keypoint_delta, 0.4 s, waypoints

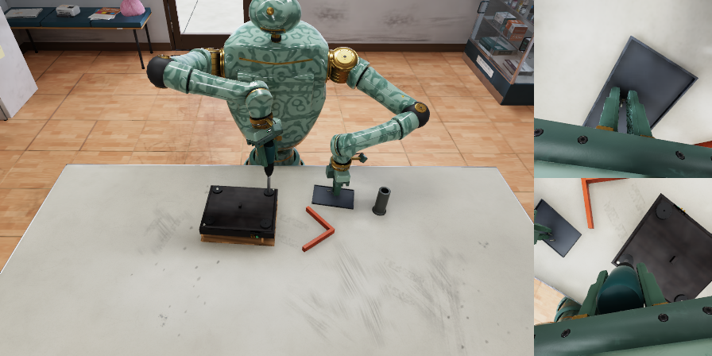R 8 771 924, 17 97 -18, -72 0 -70, 37. L 251 975 990, 0 100 0, 9 1 -100, 11. Base. Camera 991, 0 68 74, 100 0 0

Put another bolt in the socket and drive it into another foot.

R500504499493501495507501509 L500502499 B500500500
